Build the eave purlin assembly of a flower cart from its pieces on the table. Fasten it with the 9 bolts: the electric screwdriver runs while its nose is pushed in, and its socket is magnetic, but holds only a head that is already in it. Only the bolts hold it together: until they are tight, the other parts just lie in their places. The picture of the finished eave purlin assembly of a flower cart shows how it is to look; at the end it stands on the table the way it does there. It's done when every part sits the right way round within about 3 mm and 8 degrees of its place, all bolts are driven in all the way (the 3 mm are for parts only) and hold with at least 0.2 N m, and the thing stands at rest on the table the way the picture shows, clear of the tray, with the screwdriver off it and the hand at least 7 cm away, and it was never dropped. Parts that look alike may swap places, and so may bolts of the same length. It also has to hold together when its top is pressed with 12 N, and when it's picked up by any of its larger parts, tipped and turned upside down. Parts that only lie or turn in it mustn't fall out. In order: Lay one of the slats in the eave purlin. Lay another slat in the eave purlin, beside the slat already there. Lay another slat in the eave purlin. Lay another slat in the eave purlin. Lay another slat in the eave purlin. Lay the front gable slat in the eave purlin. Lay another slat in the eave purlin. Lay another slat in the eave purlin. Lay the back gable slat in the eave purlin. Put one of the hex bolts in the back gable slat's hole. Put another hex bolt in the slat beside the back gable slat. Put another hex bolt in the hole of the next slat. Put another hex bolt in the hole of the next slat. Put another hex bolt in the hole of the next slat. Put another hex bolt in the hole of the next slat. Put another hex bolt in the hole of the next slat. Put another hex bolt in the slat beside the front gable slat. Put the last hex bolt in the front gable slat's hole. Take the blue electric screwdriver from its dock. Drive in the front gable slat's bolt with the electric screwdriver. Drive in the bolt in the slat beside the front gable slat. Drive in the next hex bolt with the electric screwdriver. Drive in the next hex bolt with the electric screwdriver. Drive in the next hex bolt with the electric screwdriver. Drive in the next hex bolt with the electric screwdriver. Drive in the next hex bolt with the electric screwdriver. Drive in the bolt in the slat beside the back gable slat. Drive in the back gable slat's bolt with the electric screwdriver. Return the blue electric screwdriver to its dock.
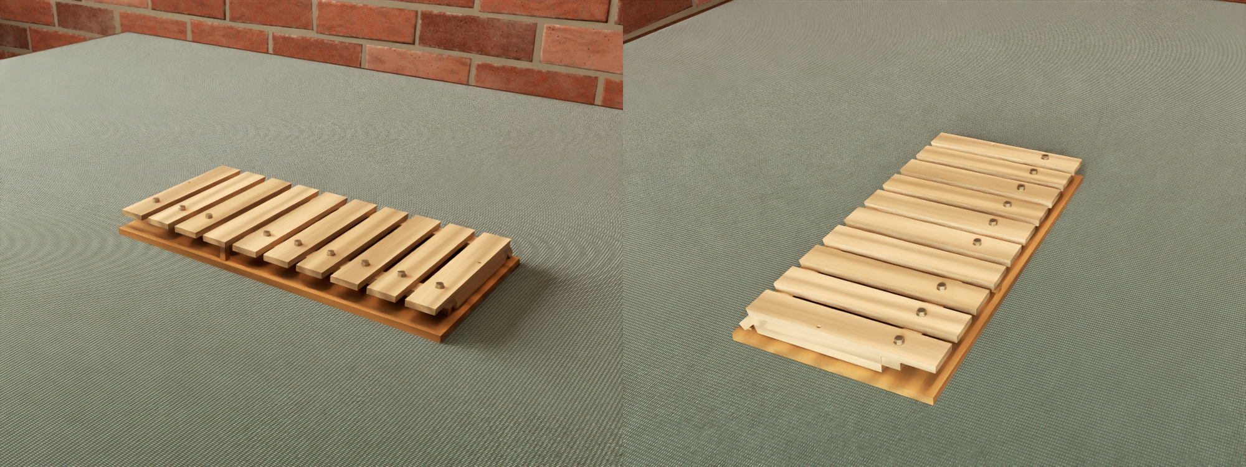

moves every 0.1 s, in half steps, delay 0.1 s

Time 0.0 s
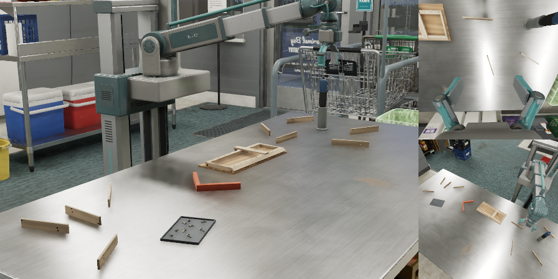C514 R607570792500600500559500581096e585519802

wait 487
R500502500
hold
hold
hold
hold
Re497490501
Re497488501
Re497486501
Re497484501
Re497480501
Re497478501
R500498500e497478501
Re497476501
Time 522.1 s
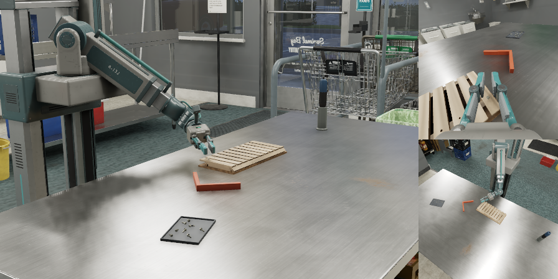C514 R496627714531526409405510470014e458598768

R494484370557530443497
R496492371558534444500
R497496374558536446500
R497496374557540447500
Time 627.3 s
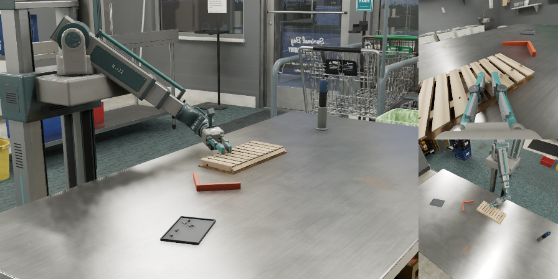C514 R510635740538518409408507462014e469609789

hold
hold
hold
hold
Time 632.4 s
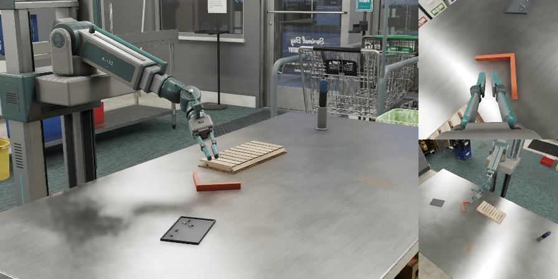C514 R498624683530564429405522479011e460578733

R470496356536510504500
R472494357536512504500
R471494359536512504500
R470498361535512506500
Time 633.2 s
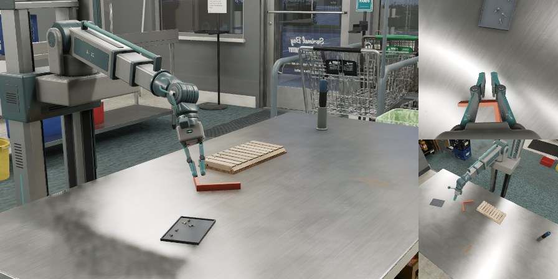C514 R488623637518588457402521501011e462567680

R469508363533514509500
R471512363533514509500
R472512366533516509500
R473512369533516509500
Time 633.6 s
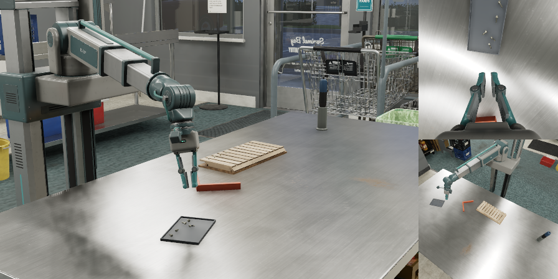C514 R483624615511596473402515512011e463566650

R475516377532514511500
R479518388530512512500
R481518402524510510500
R485518421519510507500
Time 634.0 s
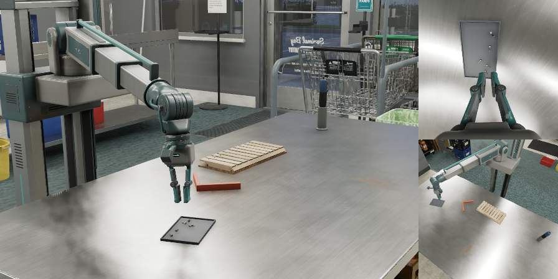C514 R479627595504599491403506522011e464566621

R487516445513506506500
R493514468507504503500
R496508485
R499504493
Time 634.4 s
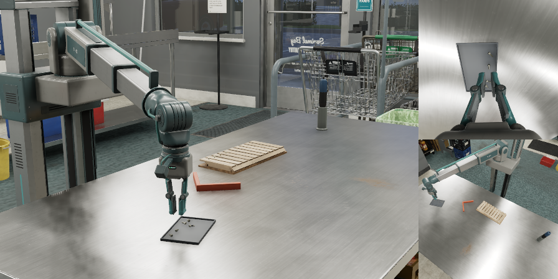C514 R477629584500600500403500526011e465569606

hold
hold
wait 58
R498504499
R496516494
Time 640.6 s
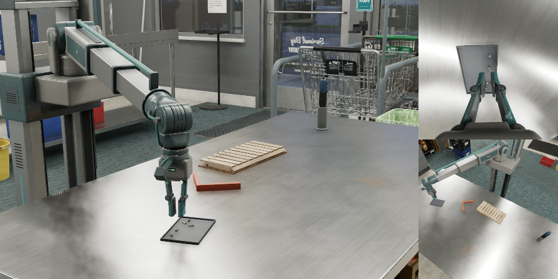C514 R477630583500600500404500526011e465569605

R495530488
R495542487
R496544489500498500500
R497540492
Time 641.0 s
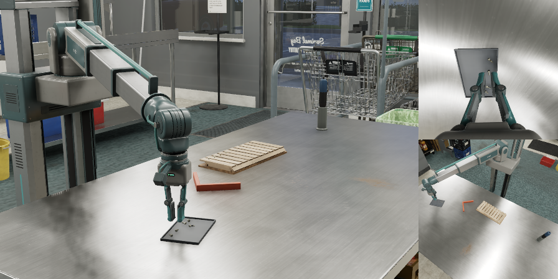C514 R476634582500600500404500527011e465572604

R497532496
R497524496
R498518499
hold
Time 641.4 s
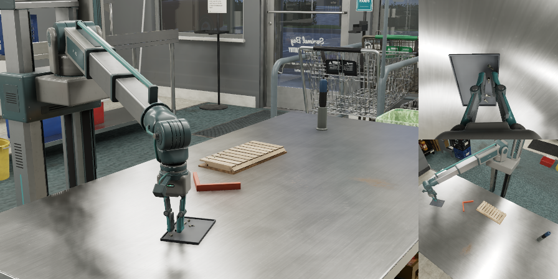C514 R475639581500600500403500526011e464578603

hold
hold
R500502500500500500494
R500500500500500500494
R500500500500500500494
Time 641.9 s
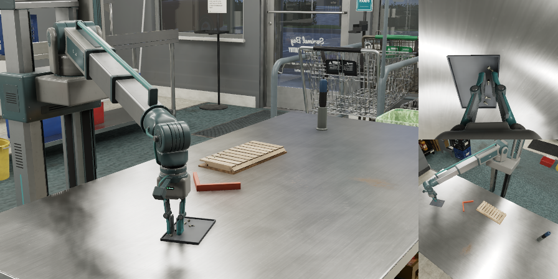C514 R475640581500600500403500526011e464579602

R500502500500500500490
hold
hold
hold
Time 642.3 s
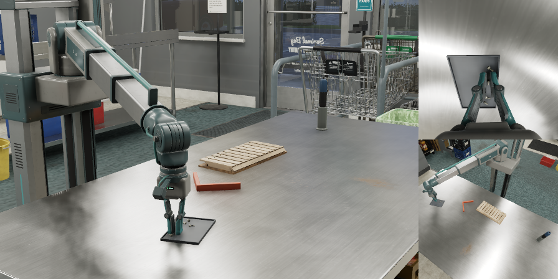C514 R475640581500600500403500526006e464579602

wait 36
R500500500
R502488501
R504474506498500499500
R510460529492498498500
R516456559487494496500
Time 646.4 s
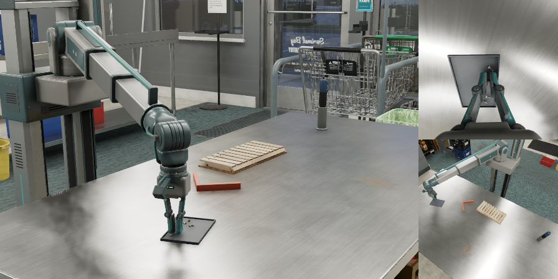C514 R476639581500600500403500526006e464577603

R524458596479488492500
R529464623473486491500
R534472636469484490500
R532478640469484490500
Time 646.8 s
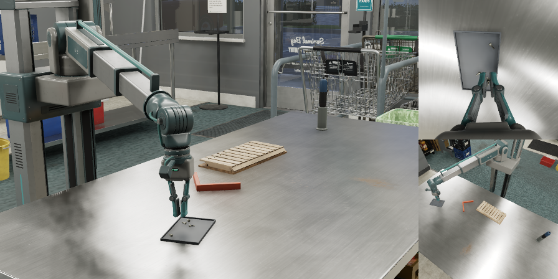C514 R479632593504599490402506521006e465571620

R532482636469484490500
R531484633469484491500
R528488629469486491500
R528492629469486491500
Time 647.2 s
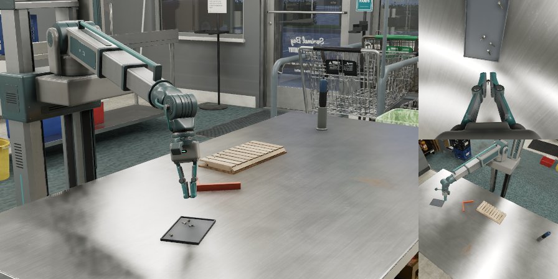C514 R484629615510596474401514510006e464570650

R528492629469486491500
R532492631468484493500
R531492633467484495500
R530494635467486495500
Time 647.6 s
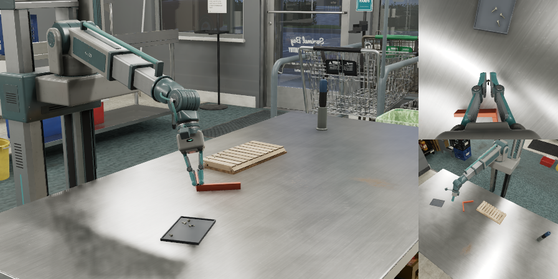C514 R489628636517589458402518500006e463571678

R531496637467486495500
R532496640467486495500
R533496638467486495500
R533496638466486497500
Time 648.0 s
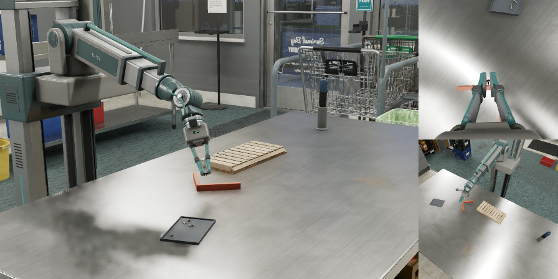C514 R494627658523579444403520488006e463574705

R534498636466488497500
R534500636465488499500
R536500636465490499500
R536500637465490499500
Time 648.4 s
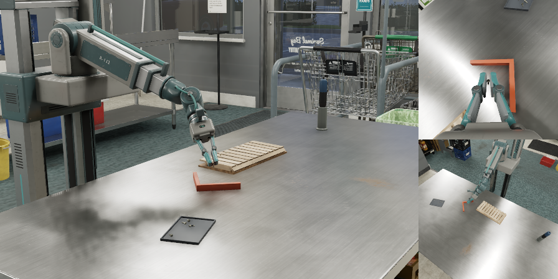C514 R499626680528567431404518478006e463579730

R536500637465490499500
R534502636465490499500
R532504636465490499500
R534506636464492500500
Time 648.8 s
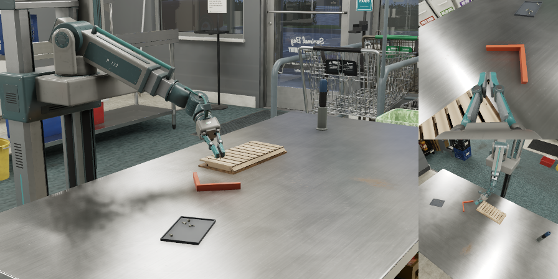C514 R505627702533552421406513470006e465586753

R534508636464494500500
R534510636464494500500
R531512628466496501500
R528512620470496503500
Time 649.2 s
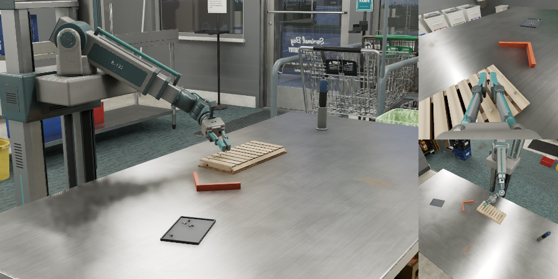C514 R510628725536535414407506464006e468595774

R524514601474498503500
R521516581479498501500
R514518554486500502500
R509516531491500500500
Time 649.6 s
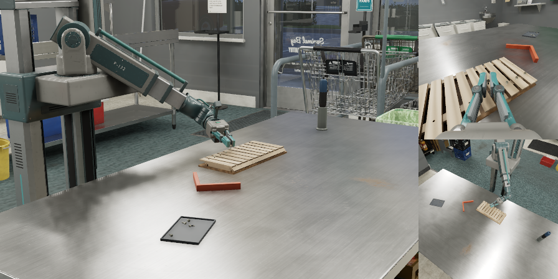C514 R514630742538521410408499461006e472603790

R504510515
hold
hold
hold
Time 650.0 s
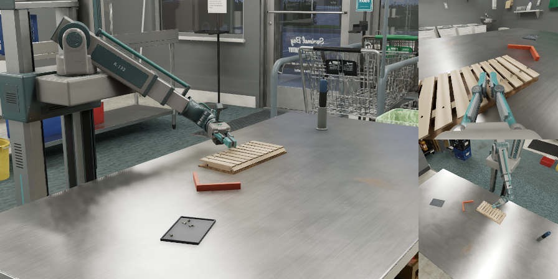C514 R515631747538518409408498461006e474607794

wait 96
R500502500
R498504499
R499504497
R497506496
hold
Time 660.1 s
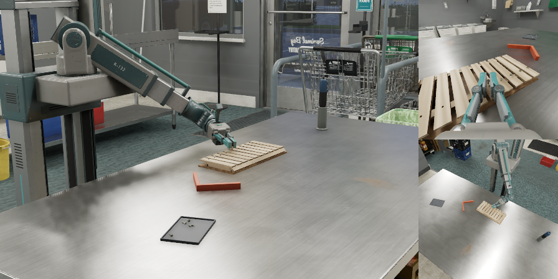C514 R515632746538518409408498461006e474607794

R498506499
R500506500
R500506500
R500506500
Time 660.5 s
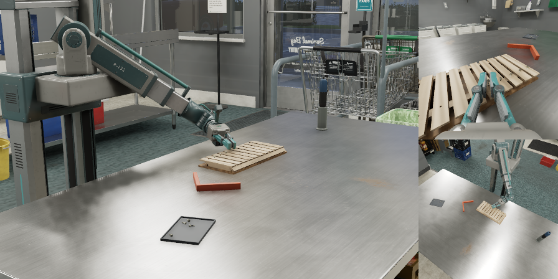C514 R515633746538518409408498461006e473608794

hold
R500500500
hold
hold
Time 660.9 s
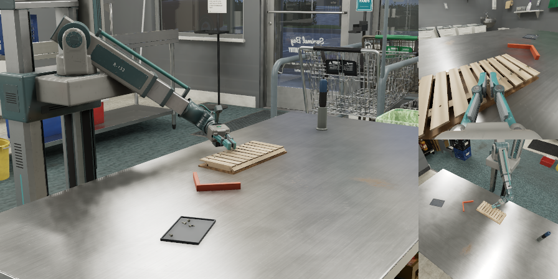C514 R515633746538517409408498461006e473609794

hold
hold
hold
hold
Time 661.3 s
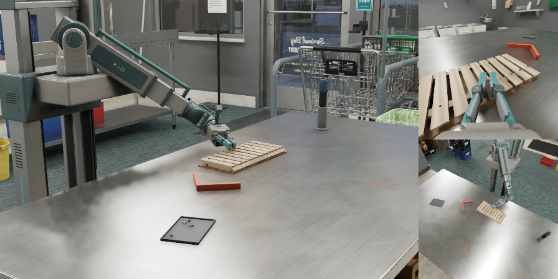C514 R515633746538518409408498461006e473608794

hold
hold
hold
hold
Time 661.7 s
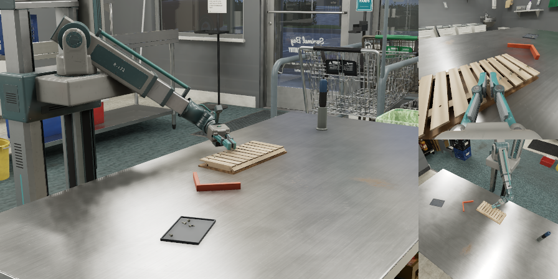C514 R515633746538518409408498461006e473608794

hold
hold
hold
hold
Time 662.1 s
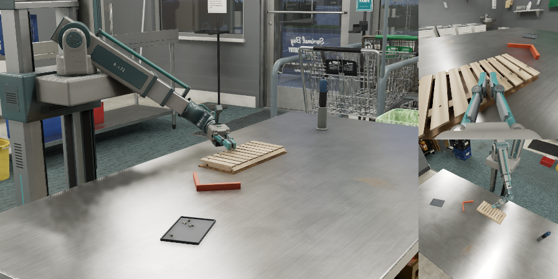C514 R515633746538518409408498461006e473608794

R498500499
hold
hold
R498500499
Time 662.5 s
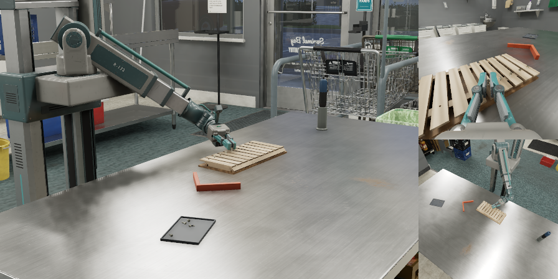C514 R515633746538518409408498461006e473608794

hold
hold
R499502502
R499504502
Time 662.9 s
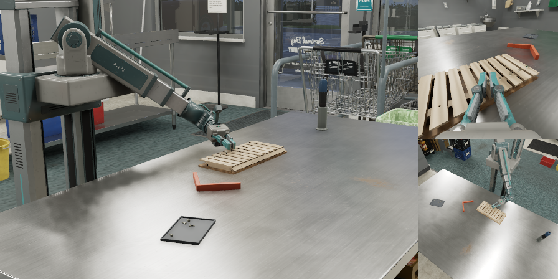C514 R515633746538518409408498461006e473608794

R499506502
hold
R500506500
hold
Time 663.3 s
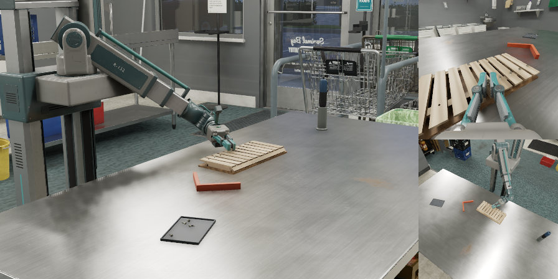C514 R515634746538518409408498461006e473609794

R500506500
hold
R499504497
hold
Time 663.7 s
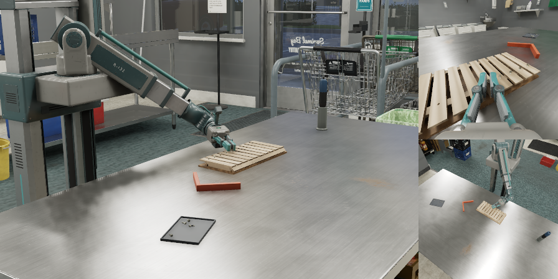C514 R515634746538518409408498461006e473610794

R500502500499500502515
R500502500499500502508
hold
hold
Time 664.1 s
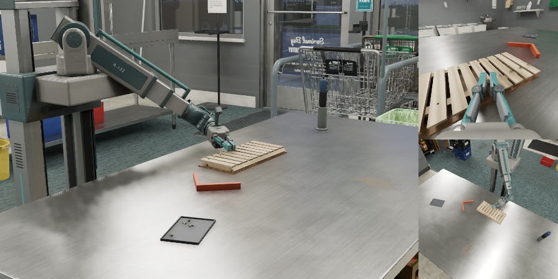C514 R515635746538518409408497461006e473610794

hold
hold
hold
hold
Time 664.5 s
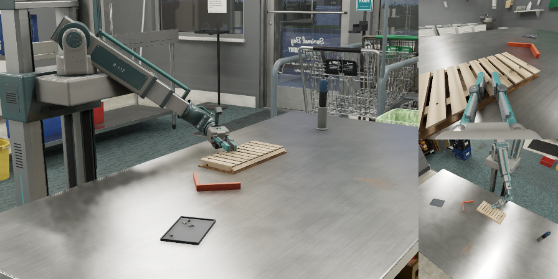C514 R515635746538518409408497461014e473610794

hold
hold
hold
hold
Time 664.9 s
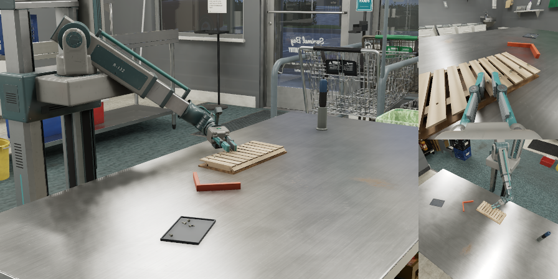C514 R515635746538518409408497461014e473610794

hold
hold
hold
hold
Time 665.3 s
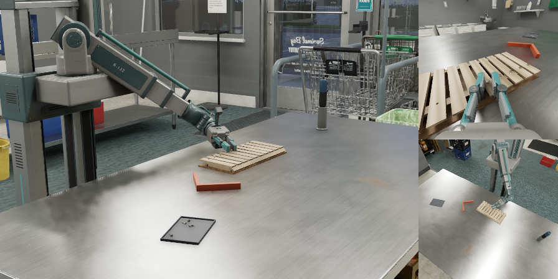C514 R515635746538518409408497461014e473610794

hold
hold
hold
hold
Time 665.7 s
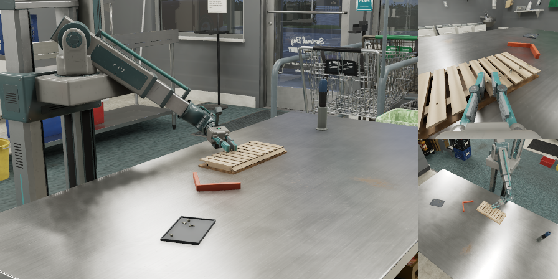C514 R515635746538518409408497461014e473610794

hold
hold
hold
hold
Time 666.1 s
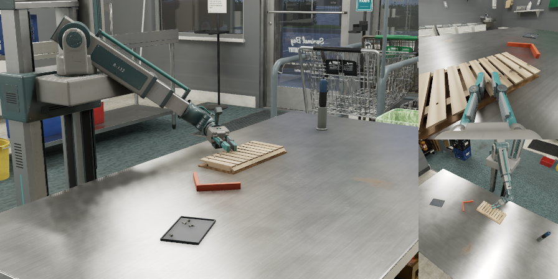C514 R515635746538518409408497461014e473610794

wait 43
R498498499
R499486497
R498470490503500499500
R492460465512502495500
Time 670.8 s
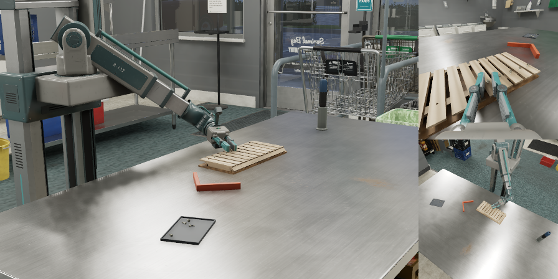C514 R515635746538518409408497461014e473610794

R486456433523504489500
R481460402534508485500
R478466380540510482500
R474474370543512481500
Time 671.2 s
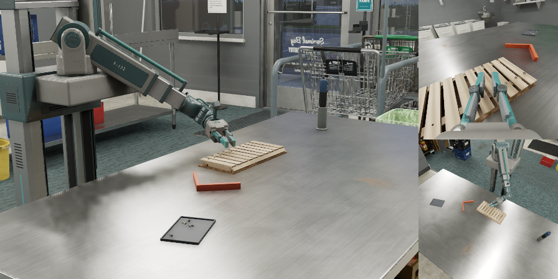C514 R513628738537525411407505463014e471600786

R473482364545512482500
R473488363545514482500
R476490366545516482497
R477494364545518482500
